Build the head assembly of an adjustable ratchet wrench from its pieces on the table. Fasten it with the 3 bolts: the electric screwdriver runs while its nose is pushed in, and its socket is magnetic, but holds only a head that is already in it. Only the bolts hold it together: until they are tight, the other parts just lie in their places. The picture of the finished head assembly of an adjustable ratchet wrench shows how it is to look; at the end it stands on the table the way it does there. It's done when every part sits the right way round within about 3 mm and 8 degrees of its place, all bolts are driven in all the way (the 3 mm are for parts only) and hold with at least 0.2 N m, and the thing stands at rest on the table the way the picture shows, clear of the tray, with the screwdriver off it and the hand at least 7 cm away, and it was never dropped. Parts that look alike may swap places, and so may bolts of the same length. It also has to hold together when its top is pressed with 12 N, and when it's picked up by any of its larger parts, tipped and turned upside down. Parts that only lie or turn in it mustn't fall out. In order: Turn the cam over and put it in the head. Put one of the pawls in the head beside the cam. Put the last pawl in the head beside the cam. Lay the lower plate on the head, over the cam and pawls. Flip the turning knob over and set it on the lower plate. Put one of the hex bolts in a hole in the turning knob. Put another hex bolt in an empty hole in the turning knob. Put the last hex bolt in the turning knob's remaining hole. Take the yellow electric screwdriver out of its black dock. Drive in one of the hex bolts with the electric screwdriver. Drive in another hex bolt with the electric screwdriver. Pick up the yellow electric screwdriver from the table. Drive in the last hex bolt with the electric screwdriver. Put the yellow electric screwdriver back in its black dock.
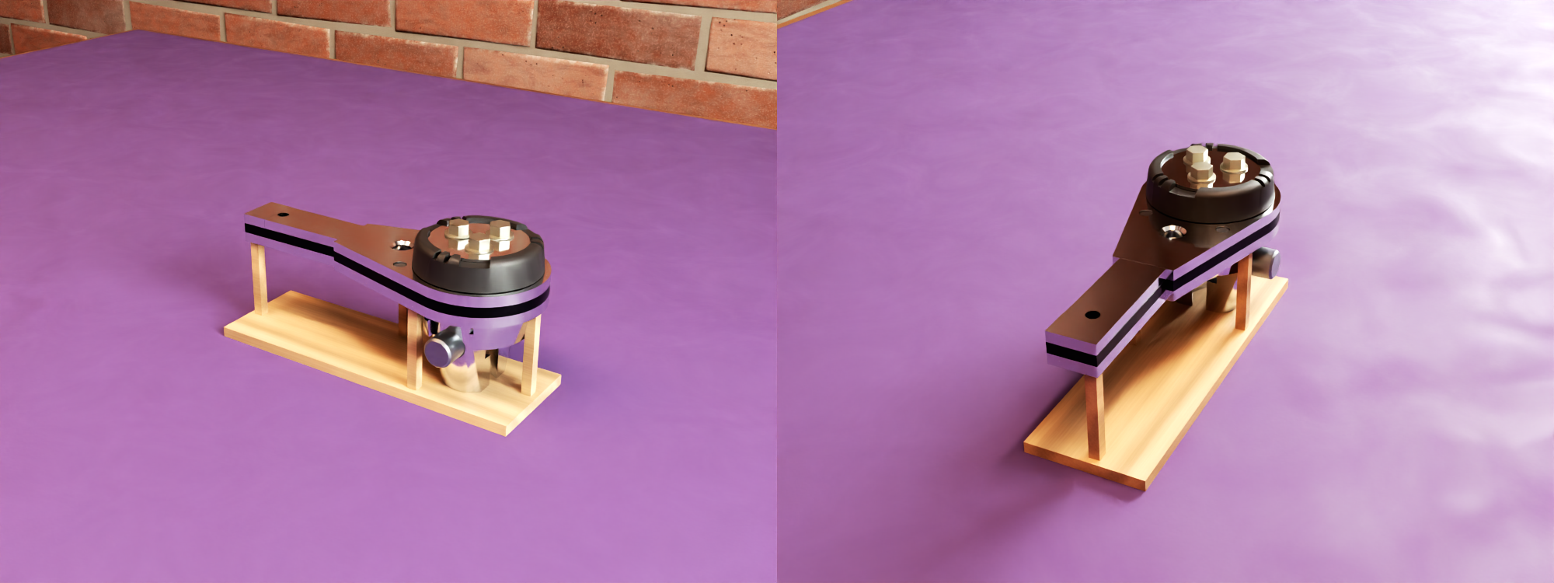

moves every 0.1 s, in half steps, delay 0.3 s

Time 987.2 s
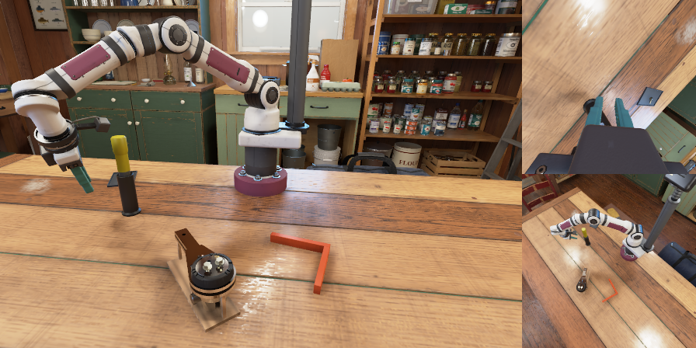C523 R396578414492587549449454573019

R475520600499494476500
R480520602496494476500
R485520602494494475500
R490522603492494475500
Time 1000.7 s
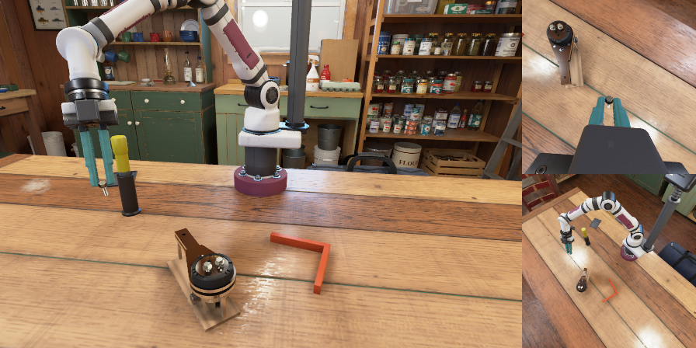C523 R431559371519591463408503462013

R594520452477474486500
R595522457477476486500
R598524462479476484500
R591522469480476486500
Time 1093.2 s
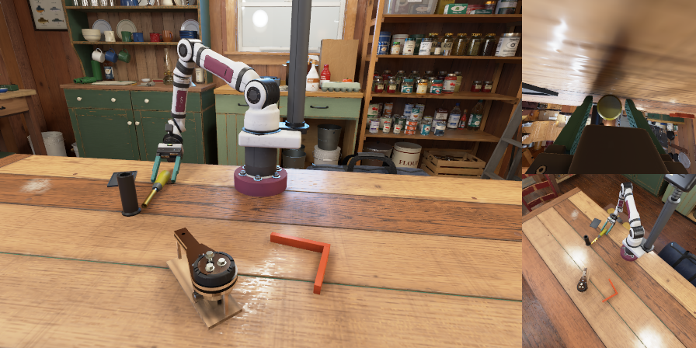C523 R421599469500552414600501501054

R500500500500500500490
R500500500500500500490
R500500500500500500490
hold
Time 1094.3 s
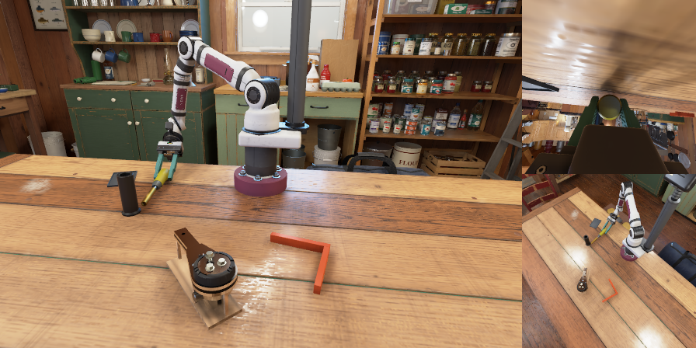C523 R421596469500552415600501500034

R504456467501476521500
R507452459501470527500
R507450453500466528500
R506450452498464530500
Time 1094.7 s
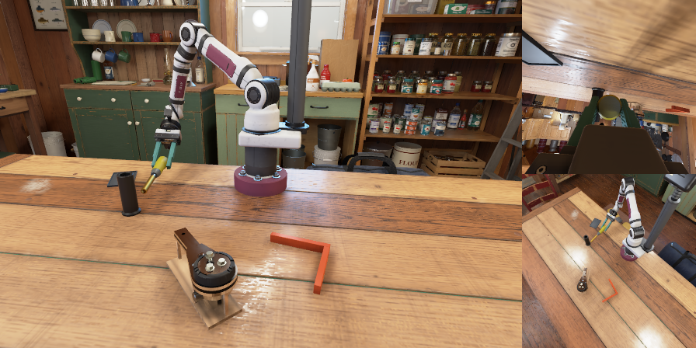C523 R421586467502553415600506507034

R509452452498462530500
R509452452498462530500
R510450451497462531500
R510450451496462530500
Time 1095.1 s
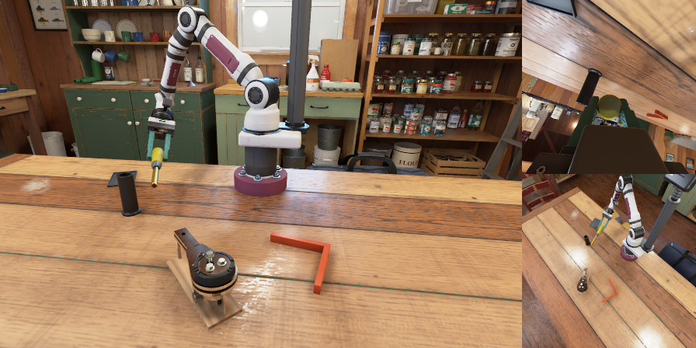C523 R423575457511557418592526531034

R510454451494462528500
R512454449494462528500
R514454449494462528500
R514456449493462527500
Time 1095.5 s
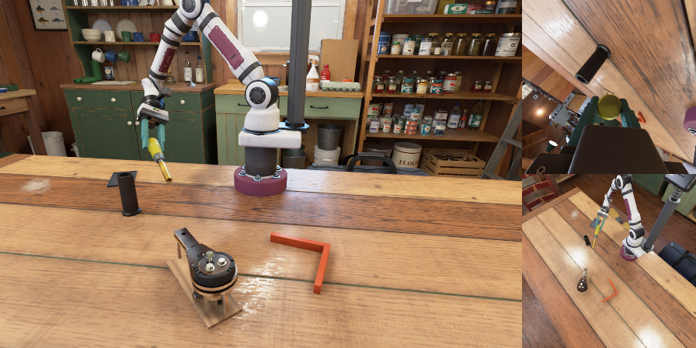C523 R425565447521561423571544554034

R514458449493460527500
R516460451493460527500
R516460451490460527500
R517462449489460525500
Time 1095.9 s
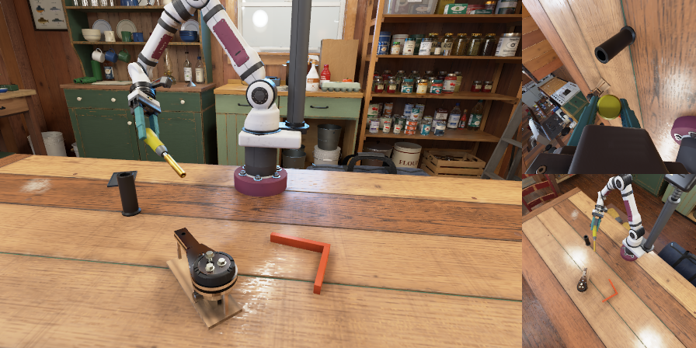C523 R427556436529564429542558570034

R519464448490460524500
R520466449490460524500
R520466449487460524500
R520468449486460523500
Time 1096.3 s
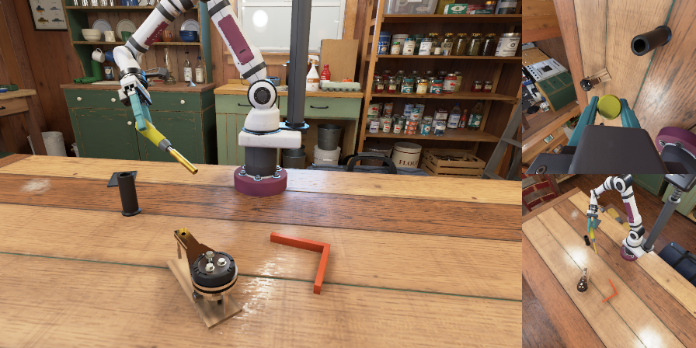C523 R431548425537567436507567574034

R520472449489458523500
R523472449489458523500
R524474448486458523500
R524476448484458521500
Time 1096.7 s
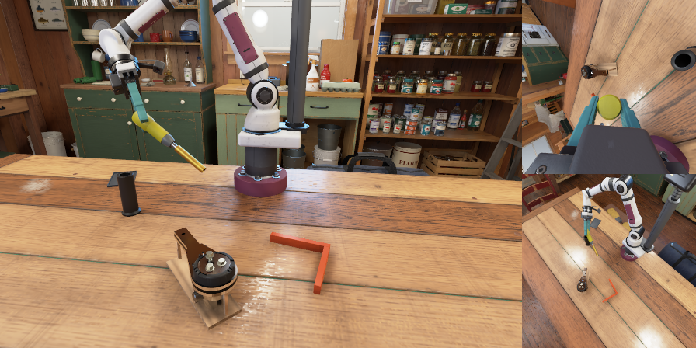C523 R435541414542571443473570566034

R524478451484458518500
R526480452484458518500
R527484451486458520500
R530484451484458518500
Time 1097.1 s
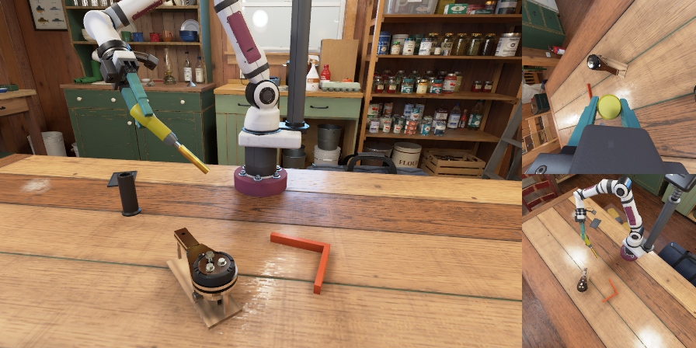C523 R440536404546574451445567550034

R530486451484456518500
R530488451483456517500
R531488452483456517500
R533490453484456515500
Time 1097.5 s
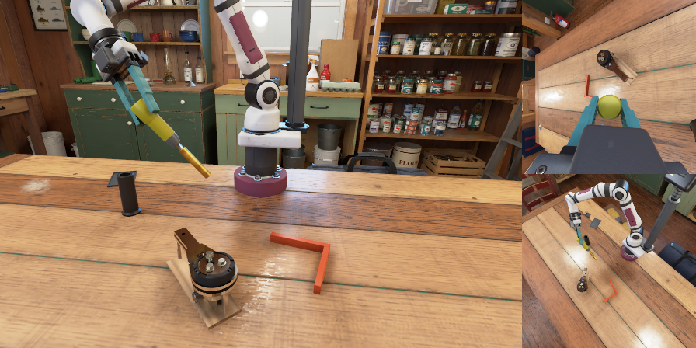C523 R446532392550577460422560518034

R533492453484456515500
R534494455483456514500
R536494456483454514500
R536496456483454514500
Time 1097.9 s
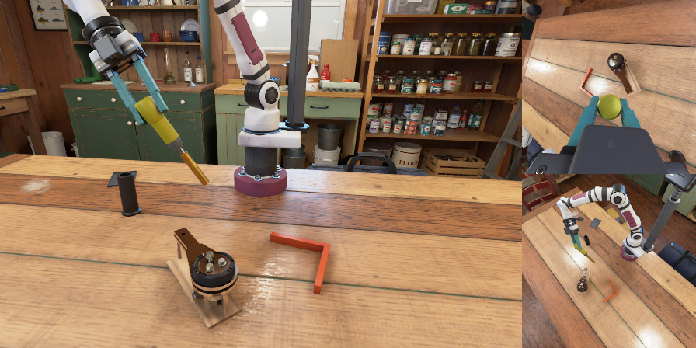C523 R453530382551580469414549484034

R534498455482454513500
R536500456483456511500
R538500456483454511500
R540500458483454511500
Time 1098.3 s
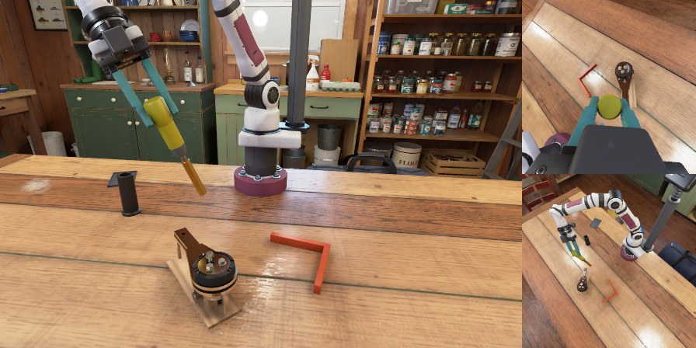C523 R460529372551583477421535451034

R540500458482454510500
R540502458483454508500
R541504459483454508500
R540504461483454508500
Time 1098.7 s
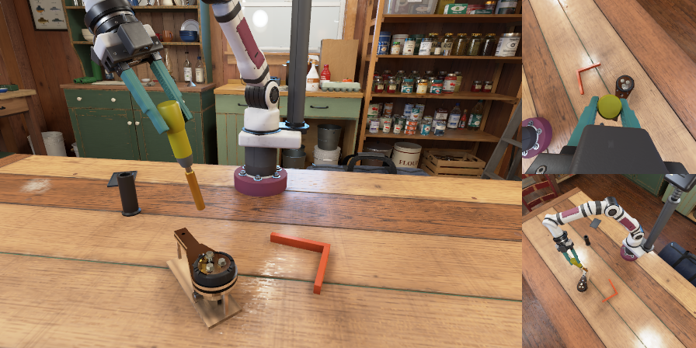C523 R468529363550585485440521423034

R536504465484458507500
R531502472487466504500
R523502480490476504500
R511508489494486503500
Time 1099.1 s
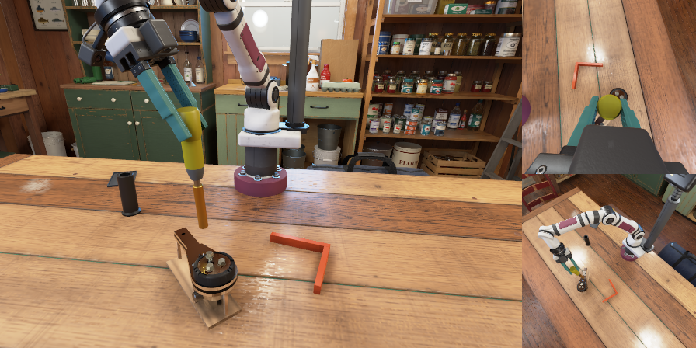C523 R476530355548587491466509406034

R504520496
R500522500
hold
hold
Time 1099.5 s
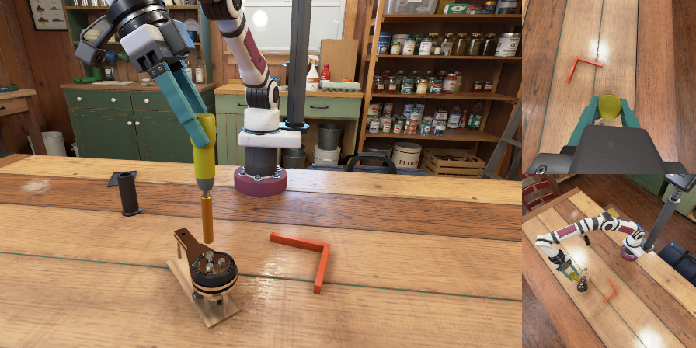C523 R482531349545589495489500401034

R500498500
hold
hold
hold
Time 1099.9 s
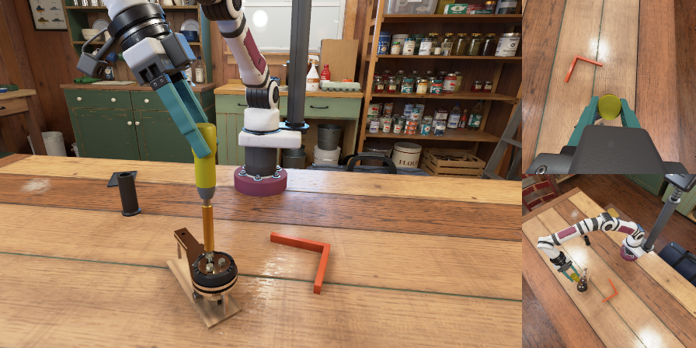C523 R482534349546589495489500401034

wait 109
R500502500
R500504500
R500504500
R500504500499498501500
R500504500
R500504500500500500500
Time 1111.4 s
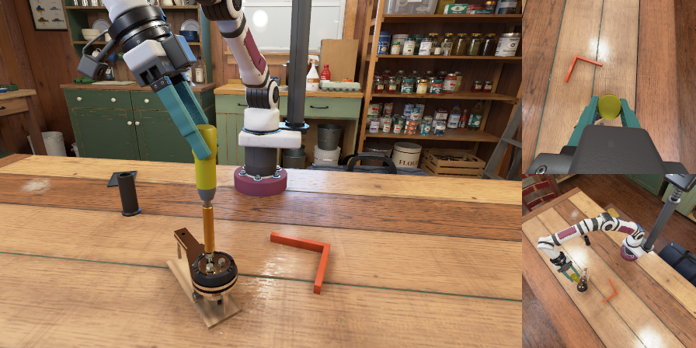C523 R482535349546589495489500401034

hold
hold
R500500500
hold
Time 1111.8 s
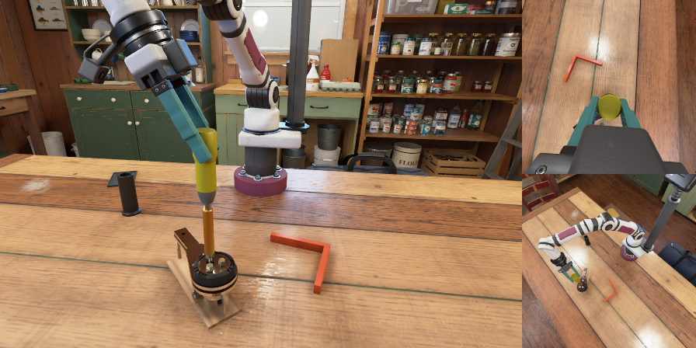C523 R482536349545589495490500401034

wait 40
R500504500
R500506500
R500508500
R500508500
R500508500
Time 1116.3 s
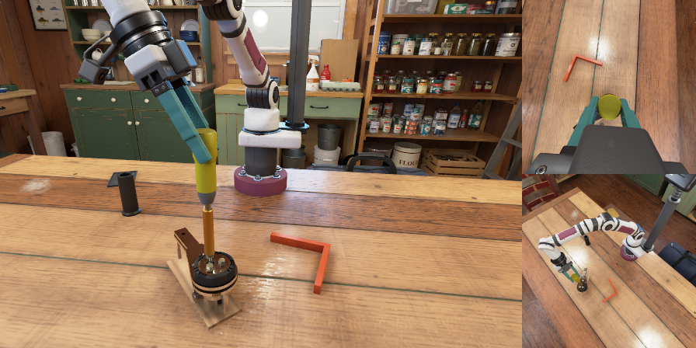C523 R482536349545589495490500401034

hold
R499504501
R499508501
R497510500
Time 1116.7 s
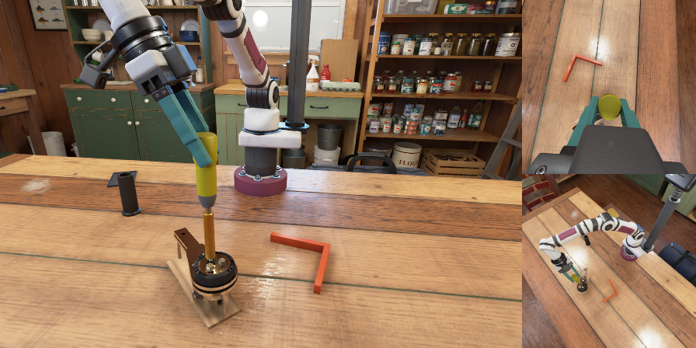C523 R482537349546589495490499401034

hold
R500508500
R500508500
R500508500
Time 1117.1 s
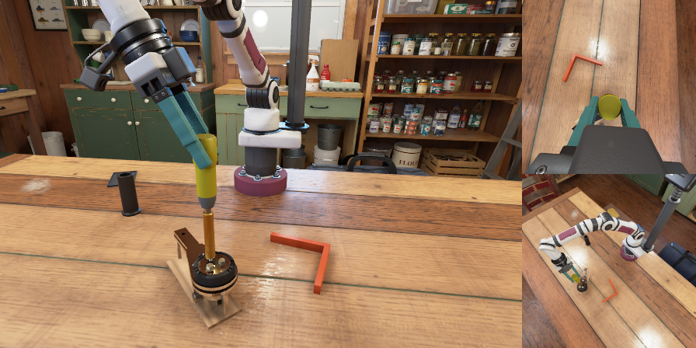C523 R482538349546589495490499401034

hold
R500510500
hold
hold
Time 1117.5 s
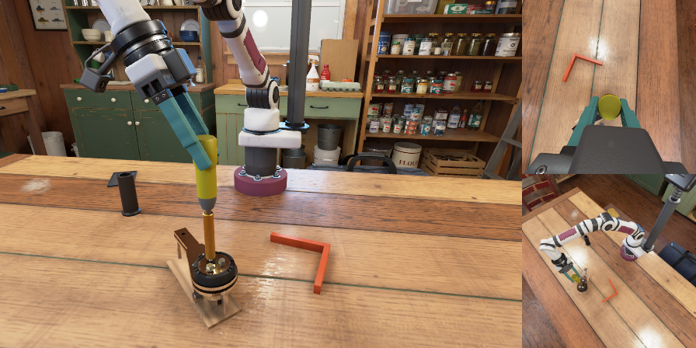C523 R482538349546589495490499401034

R497508500
hold
R500510500
hold
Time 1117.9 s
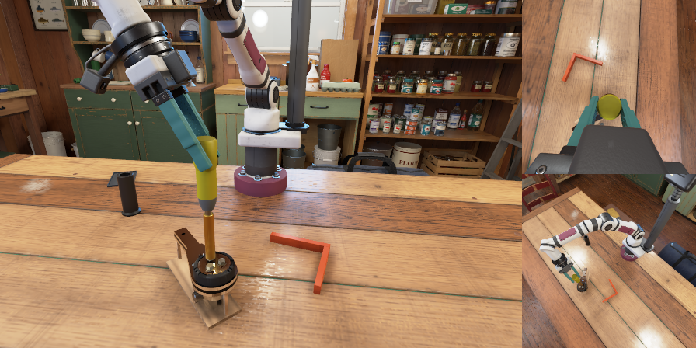C523 R482539349546589495490499401034

hold
R500510500
hold
hold
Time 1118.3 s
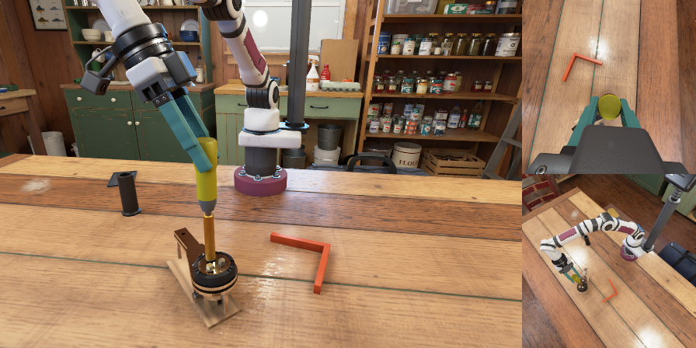C523 R482539349546589495490499401034

hold
R499510501
hold
hold
